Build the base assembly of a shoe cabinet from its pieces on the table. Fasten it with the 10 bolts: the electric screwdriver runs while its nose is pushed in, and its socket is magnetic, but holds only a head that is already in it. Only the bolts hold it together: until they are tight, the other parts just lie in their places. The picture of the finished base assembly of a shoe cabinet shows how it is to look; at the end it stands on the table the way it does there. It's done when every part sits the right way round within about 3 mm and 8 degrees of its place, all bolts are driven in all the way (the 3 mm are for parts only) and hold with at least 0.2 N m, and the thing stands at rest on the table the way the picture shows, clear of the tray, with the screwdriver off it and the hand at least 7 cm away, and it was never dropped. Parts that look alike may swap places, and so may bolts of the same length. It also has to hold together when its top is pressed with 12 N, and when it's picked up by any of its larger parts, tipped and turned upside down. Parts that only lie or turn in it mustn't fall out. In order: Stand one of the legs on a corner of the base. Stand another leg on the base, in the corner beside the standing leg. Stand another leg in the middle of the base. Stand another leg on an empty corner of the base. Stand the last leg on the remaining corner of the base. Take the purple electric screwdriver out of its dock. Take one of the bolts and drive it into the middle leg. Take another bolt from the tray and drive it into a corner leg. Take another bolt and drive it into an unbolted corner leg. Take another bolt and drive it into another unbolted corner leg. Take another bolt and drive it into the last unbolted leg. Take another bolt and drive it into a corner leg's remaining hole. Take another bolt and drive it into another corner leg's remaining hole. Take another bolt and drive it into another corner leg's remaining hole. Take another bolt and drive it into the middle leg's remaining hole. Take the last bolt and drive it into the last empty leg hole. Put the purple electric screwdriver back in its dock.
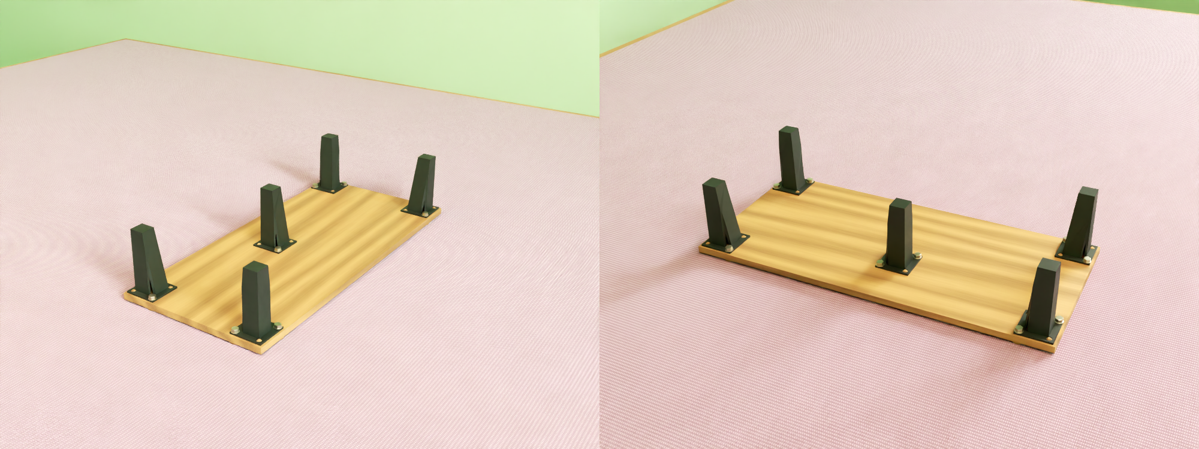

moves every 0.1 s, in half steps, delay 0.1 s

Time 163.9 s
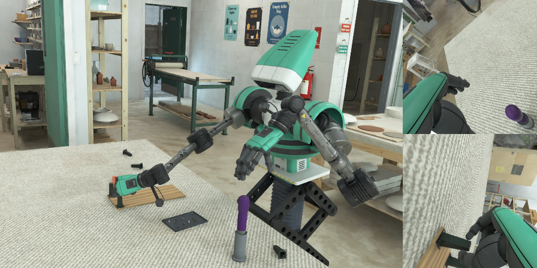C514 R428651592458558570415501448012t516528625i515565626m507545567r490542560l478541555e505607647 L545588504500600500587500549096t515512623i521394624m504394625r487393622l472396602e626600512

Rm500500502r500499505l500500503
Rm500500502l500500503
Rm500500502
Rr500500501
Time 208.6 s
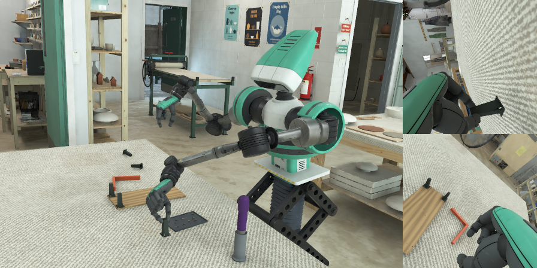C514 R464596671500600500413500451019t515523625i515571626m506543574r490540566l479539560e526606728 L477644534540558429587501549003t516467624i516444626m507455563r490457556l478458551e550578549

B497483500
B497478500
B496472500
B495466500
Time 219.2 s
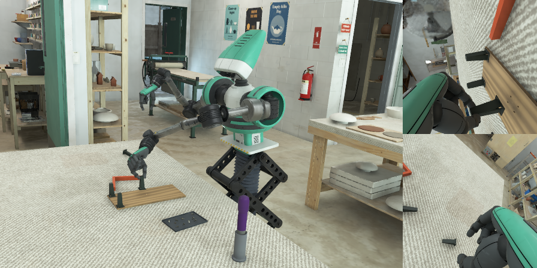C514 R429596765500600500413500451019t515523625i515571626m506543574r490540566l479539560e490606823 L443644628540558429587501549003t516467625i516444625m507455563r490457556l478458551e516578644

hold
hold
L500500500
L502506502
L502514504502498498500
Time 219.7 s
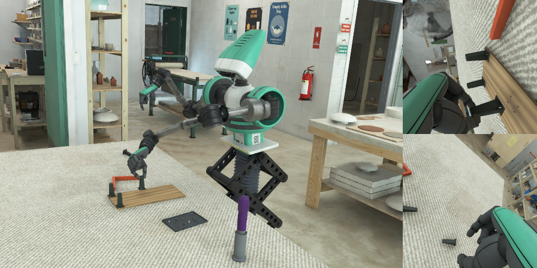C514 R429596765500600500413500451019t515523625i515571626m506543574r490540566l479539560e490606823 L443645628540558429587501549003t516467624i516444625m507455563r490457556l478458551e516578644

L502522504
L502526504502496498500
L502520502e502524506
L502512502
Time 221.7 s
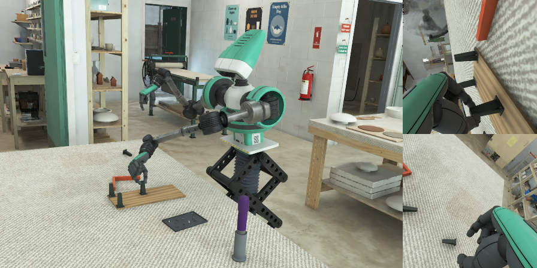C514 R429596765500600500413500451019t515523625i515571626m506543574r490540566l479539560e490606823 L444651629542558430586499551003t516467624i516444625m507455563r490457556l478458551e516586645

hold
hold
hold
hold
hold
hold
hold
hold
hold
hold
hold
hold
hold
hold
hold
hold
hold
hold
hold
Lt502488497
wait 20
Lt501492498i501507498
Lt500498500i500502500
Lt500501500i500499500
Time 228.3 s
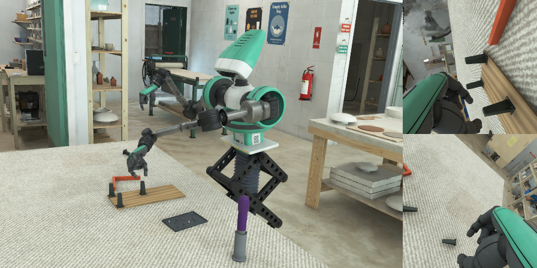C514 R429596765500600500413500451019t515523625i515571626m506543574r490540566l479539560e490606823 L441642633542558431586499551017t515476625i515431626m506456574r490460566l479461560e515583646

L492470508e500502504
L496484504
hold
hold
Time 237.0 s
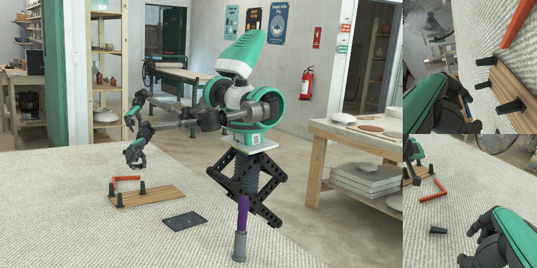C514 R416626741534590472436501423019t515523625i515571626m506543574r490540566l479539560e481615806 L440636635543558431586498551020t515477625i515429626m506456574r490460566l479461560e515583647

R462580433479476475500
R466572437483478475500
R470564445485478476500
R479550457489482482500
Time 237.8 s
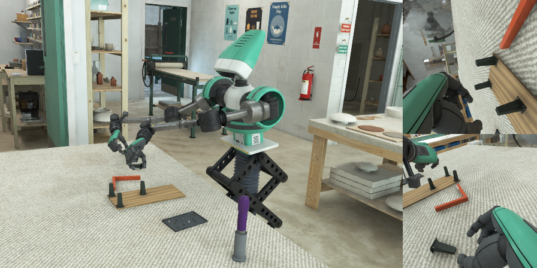C514 R407648723564571470458500409019t515523625i515571626m506543574r490540566l479539560e465608777 L440636635543558431586498551020t515477625i515429626m506456574r490460566l479461560e515583647

hold
hold
hold
hold
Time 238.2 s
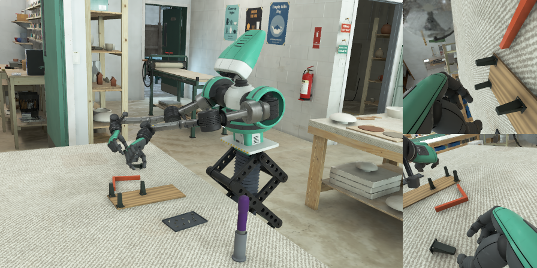C514 R406648723565570470458500409019t515523625i515571626m506543574r490540566l479539560e465608777 L440636635543558431586498551020t515477625i515429626m506456574r490460566l479461560e515583647

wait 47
R508506496
R516514489
R525526483
R533536477
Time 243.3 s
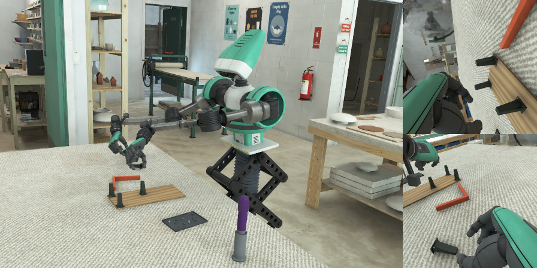C514 R408650721564570470458501409019t515523625i515571626m506543574r490540566l479539560e466610777 L440636635543558431586498551020t515477625i515429626m506456574r490460566l479461560e515583647

R535542477
R533540479
R526534485
R520528491t500501500
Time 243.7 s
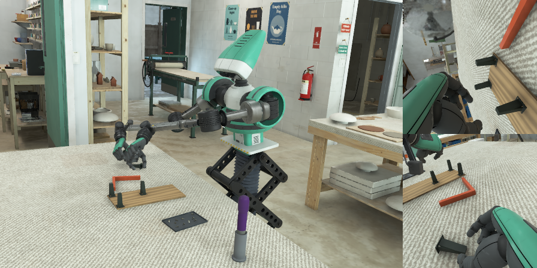C514 R415658717565570470458501409019t515523625i515571626m506543574r490540566l479539560e471617778 L440636635543558431586498551020t515477625i515429626m506456574r490460566l479461560e515583647

R514522494
R510518496
R506512498
R502504500
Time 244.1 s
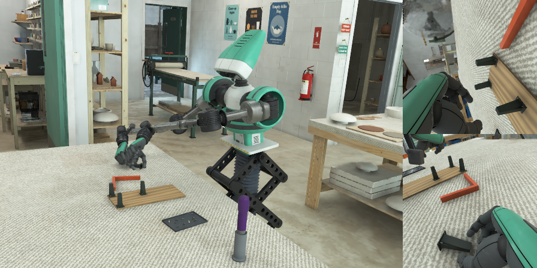C514 R418663715565570470458500409018t515524625i515571626m506543574r490540566l479539560e473620778 L440636635543558431586498551020t515477625i515429626m506456574r490460566l479461560e515583647

hold
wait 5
R500502500
R500506500
R500508500
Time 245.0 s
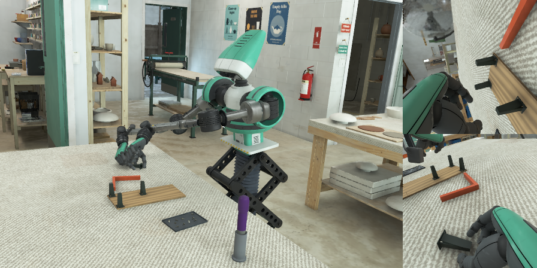C514 R418663715565570470458500409018t515524625i515571626m506543574r490540566l479539560e473620778 L440636635543558431586498551020t515477625i515429626m506456574r490460566l479461560e515583647

R500506500
R502498500t499500500
Ri499500500
Rt499500500
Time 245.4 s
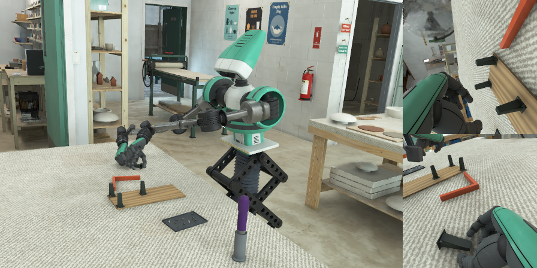C514 R418663715565570470458500409018t516524625i515571626m506543574r490540566l479539560e473620778 L440636635543558431586498551020t515477625i515429626m506456574r490460566l479461560e515583647

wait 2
R500500500
Rt500505500i500494500
R498500500
Rt499505500i500493500
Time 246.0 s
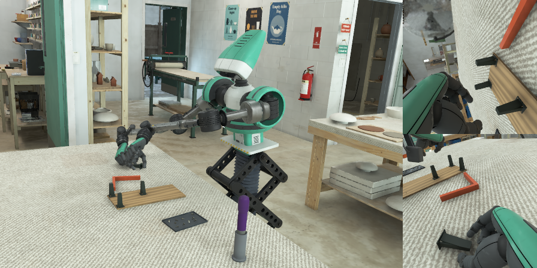C514 R418663715564570470458500409015t515526625i515568626m506543574r490540566l479539560e473620778 L440636635543558431586498551020t515477625i515429626m506456574r490460566l479461560e515583647

Rt500505500i501493500
Rt500505500i501493500
Rt500505500i501493500
Rt499505500i500493500
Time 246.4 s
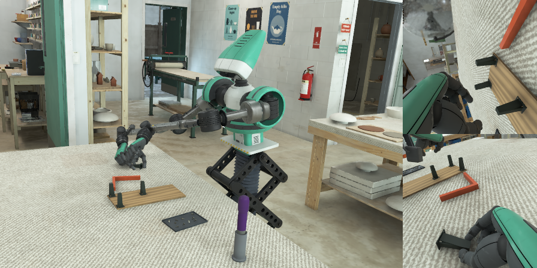C514 R418663715565570470458500409005t516531625i516560626m506543574r490540566l479539560e473619778 L440636635543558431586498551020t515477625i515429626m506456574r490460566l479461560e515583647

Rt499501499i500497499
Rt500505498i501494497m500500499l500500499
Rt500510497i502490496m500500497r500500497l500500497
Rt501513496i502488496l501500497
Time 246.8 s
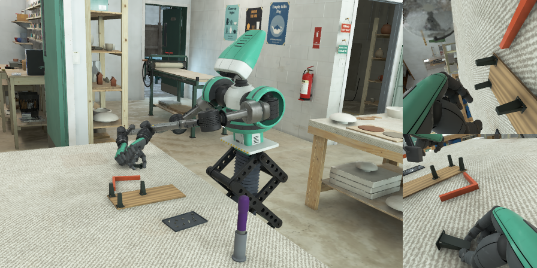C514 R418663715565570470458500409003t516532624i516557625m506543574r490540566l479539559e473619778 L440636635543558431586498551020t515477625i515429626m506456574r490460566l479461560e515583647

Ri502489496m500500497r500500497
Rm500500497r500500497l501501498
Rm500500497l500500498
Rm500500497r500500497l500500498
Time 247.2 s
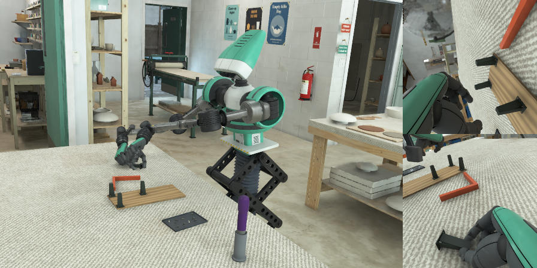C514 R418663715565570470458500409002t516533624i516557625m506544569r491540561l479540555e473619778 L440636635543558431586498551020t515477625i515429626m506456574r490460566l479461560e515583647

Rm500500497r500500497l500500498
Rm500500497l500501498
R502494500m500500497r500501498l500501498
R502484502m500500497l500501498
R502470502r499501498
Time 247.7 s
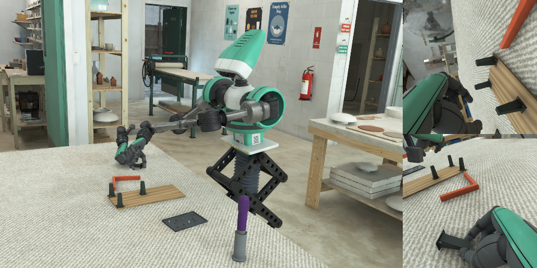C514 R418662716564570470458500409002t516533624i516557625m507544565r491541558l479541552e473620778 L440636635543558431586498551020t515477625i515429626m506456574r490460566l479461560e515583647

R502454502m500501498r499501499
R502452500r499501499l500501499
R500462500r500502499
R500478500
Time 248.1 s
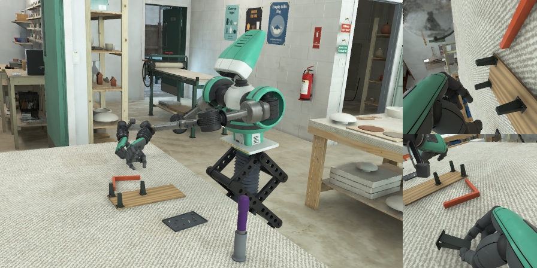C514 R418654716564571470458500409002t516533624i516557625m507545563r490542556l478542551e474620781 L440636635543558431586498551020t515477625i515429626m506456574r490460566l479461560e515583647

R500490500
hold
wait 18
Rt502512496
hold
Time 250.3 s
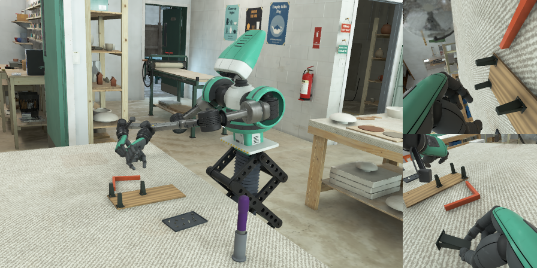C514 R418652716565570470458500409002t516533624i516557625m507545563r490543556l478542551e473619781 L440636635543558431586498551020t515477625i515429626m506456574r490460566l479461560e515583647

hold
Rt501511497
hold
hold
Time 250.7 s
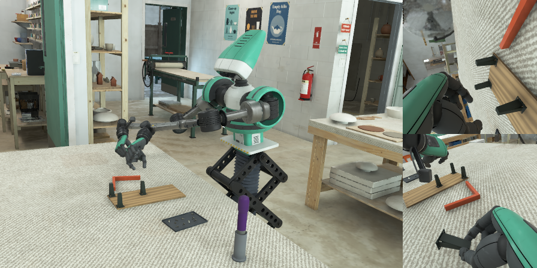C514 R418652716565570470458500409002t516533624i516557625m507545563r490543556l478542551e473619781 L440636635543558431586498551020t515477625i515429626m506456574r490460566l479461560e515583647

hold
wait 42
Rt501512496
hold
hold
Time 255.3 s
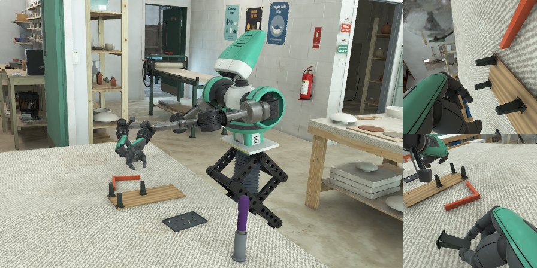C514 R418652716565570470458500409002t516533624i516557625m507545563r490543556l478542551e473619781 L440636635543558431586498551020t515477625i515429626m506456574r490460566l479461560e515583647

hold
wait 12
R502492506500500502500
R507478518500498504500
R515460528502494508500
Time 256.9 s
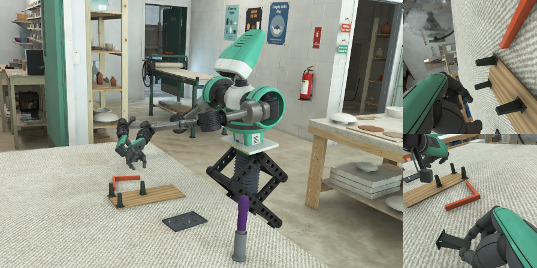C514 R418651716564571470458500409002t516533624i516557625m507545563r490543556l478542551e474619781 L440636635543558431586498551020t515477625i515429626m506456574r490460566l479461560e515583647

R529442531507490518500
R547446524511484530500
R562470514513478538500
R572492504513474544500
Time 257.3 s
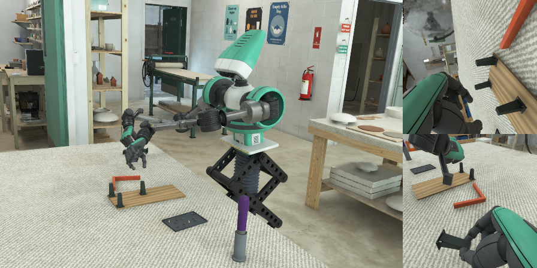C514 R425642722553582480466499406002t516533624i516557625m507545563r490543556l478542551e477620791 L440636635543558431586498551020t515477625i515429626m506456574r490460566l479461560e515583647

R572498498514472546500
R570498492510472548500
R572498486508472548500
R571498478504472548500
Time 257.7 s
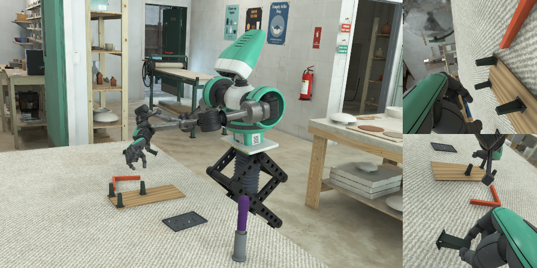C514 R439642722525597496485499401002t516533624i516557625m507545563r490543556l478542551e485622801 L440636635543558431586498551020t515477625i515429626m506456574r490460566l479461560e515583647

R567498468502472548500
R567500456500474548500
R566500448498474548500
R564500436496472546500
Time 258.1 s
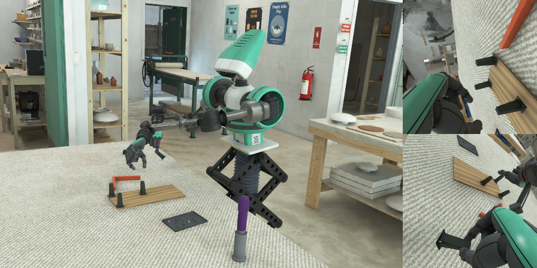C514 R453642713485599499507500400002t516533624i516557625m507545563r490543556l478542551e492623807 L440636635543558431586498551020t515477625i515429626m506456574r490460566l479461560e515583647

R558502424492472546500
R551504412490474548500
R551506402488474548500
R549504396484472547500e516536445
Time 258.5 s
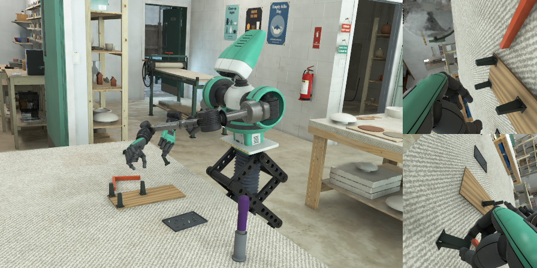C514 R462643698458590489524500403002t516533624i516557625m507545563r490543556l478542551e493626803 L440636635543558431586498551020t515477625i515429626m506456574r490460566l479461560e515583647

R543504395481472545500
R539504395479474545500
R537504397477474545500
R529510411481478535500
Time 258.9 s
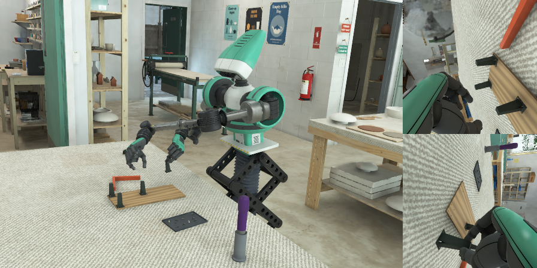C514 R469643675435569469542499409002t516533624i516557625m507545563r490543556l478542551e495633791 L440636635543558431586498551020t515477625i515429626m506456574r490460566l479461560e515583647

R514520434489486520500
R501520458494494508500
R497512482
hold
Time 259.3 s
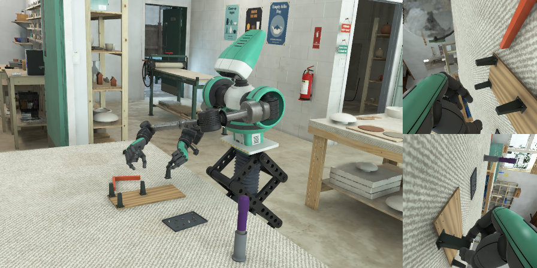C514 R472645662429557459550499413002t516533624i516557625m507545563r490543556l478542551e497636783 L440636635543558431586498551020t515477625i515429626m506456574r490460566l479461560e515583647

hold
hold
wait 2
R500500500
B500503500
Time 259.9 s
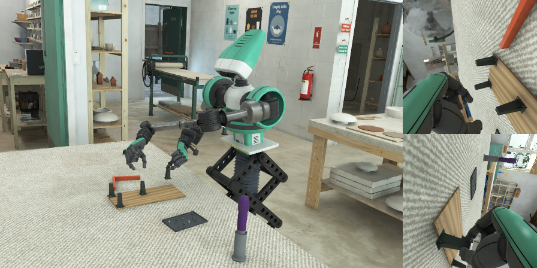C514 R472645662430558458550499413002t516533624i516557625m507545563r490543556l478542551e497636783 L440636635543558431586498551020t515477625i515429626m506456574r490460566l479461560e515583647

B500513500
B500527499
B500540499
B500549500
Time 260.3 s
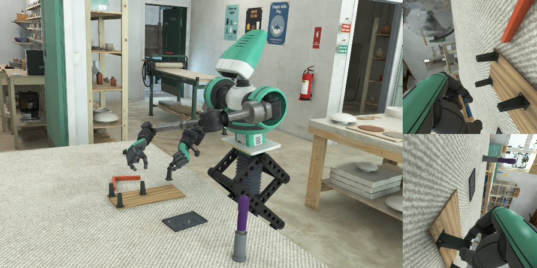C514 R475645657430558458550498413002t516533624i516557625m507545563r490543556l478542551e500636779 L443636630543557430586498551020t515477625i515429626m506456574r490460566l479461560e517583643

B500554500
B501553499
B501546499
B500535499
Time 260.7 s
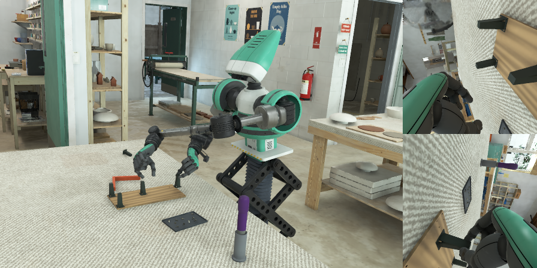C514 R486645637429558459550499413002t516533624i516557625m507545563r490543556l478542551e511636760 L454636609543558431586498551020t515477625i515429626m506456574r490460566l479461560e528583624

B500522499
hold
hold
hold
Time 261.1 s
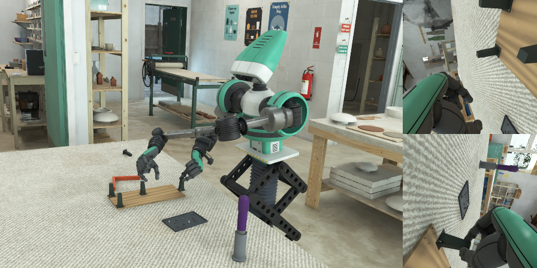C514 R490645630429558459550499413002t516533624i516557625m507545563r490543556l478542551e516636751 L457636603542558431586498551020t515477625i515429626m506456574r490460566l479461560e532583615

hold
hold
hold
hold
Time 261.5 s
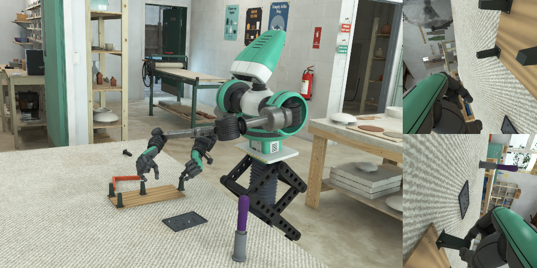C514 R489645630429558459550499413002t516533624i516557625m507545563r490543556l478542551e515636752 L457636603542558430586498551020t515477625i515429626m506456574r490460566l479461560e532583615

hold
hold
hold
hold
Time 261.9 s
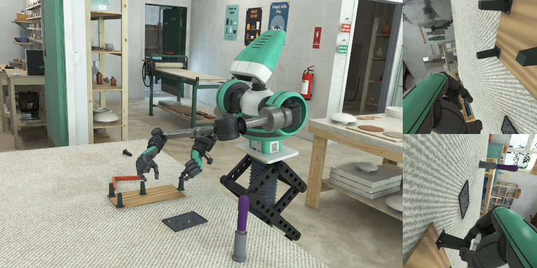C514 R489645631429558459550499413002t516533624i516557625m507545563r490543556l478542551e515636752 L457636603543558430586498551020t515477625i515429626m506456574r490460566l479461560e532583616

hold
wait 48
R502504500
R504510500500498502500
R506518500500496502500
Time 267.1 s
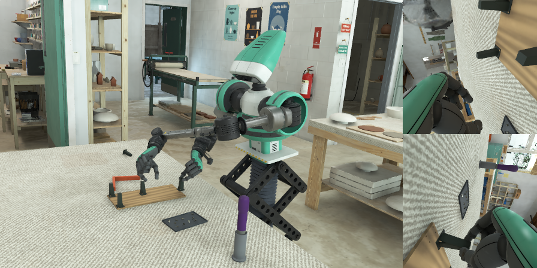C514 R489646630429558459550499413002t516533624i516557625m507545563r490543556l478542551e516636752 L457636603543558430586498551020t515477625i515429626m506456574r490460566l479461560e532583616

R506522500502496502500
R504520498
R502514498500498500500
R500508500
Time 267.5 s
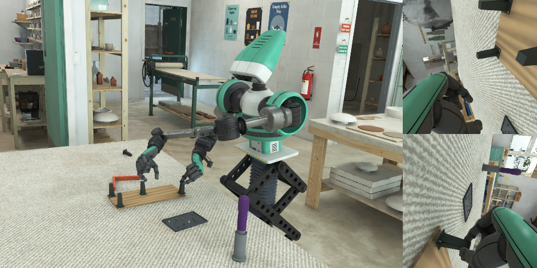C514 R490650630430557458552500414002t516533624i516557625m507545563r490543556l478542551e516636752 L457636603542558430586498551020t515477625i515429626m506456574r490460566l479461560e532583616

hold
R500500500
R500500498
hold
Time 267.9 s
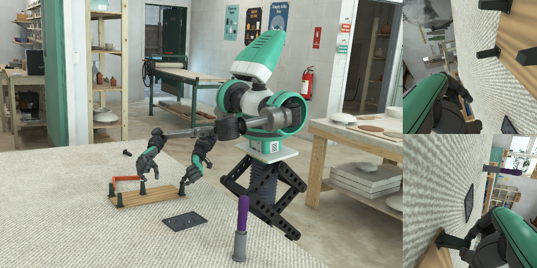C514 R490651630430557457552500415002t516533624i516557625m507545563r490543556l478542551e516636753 L457636603542558430586498551020t515477625i515429626m506456574r490460566l479461560e532583616

hold
R500500502
R502500504
hold
R502502502
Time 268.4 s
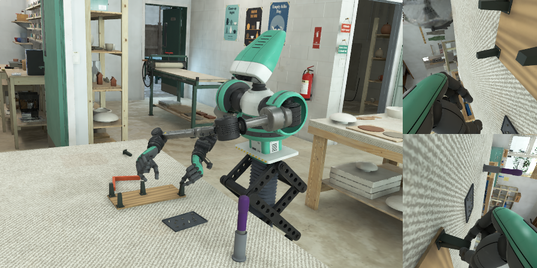C514 R490651630430557457552500415002t516533624i516557625m507545563r490543556l478542551e516636753 L457636603543558430586498551020t515477625i515429626m506456574r490460566l479461560e532583616

R502502500t501511497
R500502498
hold
Rt502511497
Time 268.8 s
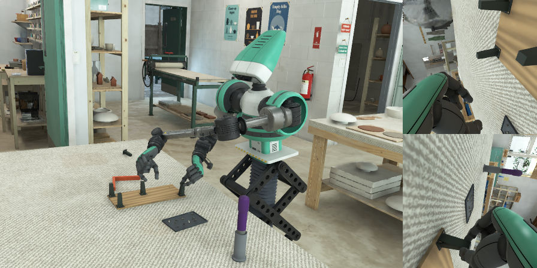C514 R490651630430557457552500415002t516533624i516557625m507545563r490543556l478542551e516636753 L457636603542558430586498551020t515477625i515429626m506456574r490460566l479461560e532583616

hold
hold
hold
hold
hold
hold
hold
hold
hold
hold
hold
hold
hold
Rt501511497
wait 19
Rt501508498i501492498
Rt500502499i500498499
Rt500499500i500501500
Rt500499500
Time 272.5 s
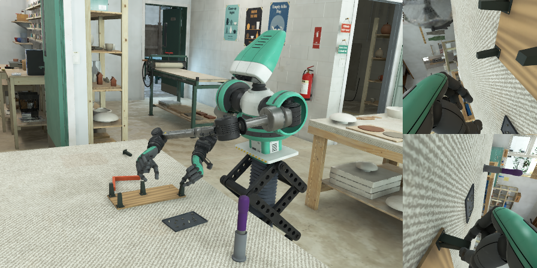C514 R490651630430557457552500415004t516533624i516558626m507545563r490543556l478542551e516636753 L457636603542558430586498551020t515477625i515429626m506456574r490460566l479461560e532583616

Rt500498500i500502500
Rt500498500i500502500
Rt500495500i499506500m500500502r500499502l500499501
Rt500497500m500499505r500498504l500498504
Rt499499500m500499504r500499503l501497504
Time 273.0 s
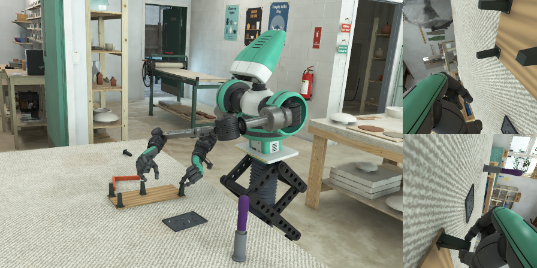C514 R490651630430557457552500415008t516529624i516561626m507545563r490543556l478542551e516636753 L457636603543558430586498551020t515477625i515429626m506456574r490460566l479461560e532583616

Rm500499507r500499506l501499505
Rm500500504
Rm500501504r500499505l500500503
Rm500500502r500500502
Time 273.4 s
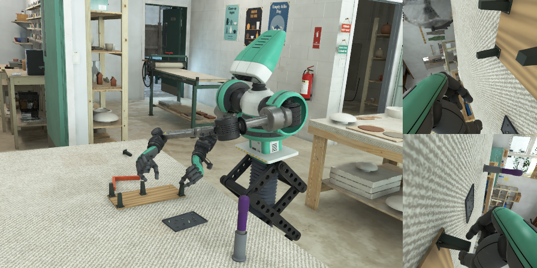C514 R490651630430557457552500415011t515528624i515565626m507543570r490541563l479540557e516636753 L457636603542558430586498551020t515477625i515429626m506456574r490460566l479461560e532583616

Rm499500502r500500502l500500502
Rm499500502
Rm500500502l500500501
hold
Rm500500501
Rt500499500i500501500
R504492502t500497500i500503500
R508484506t500499500i500501500
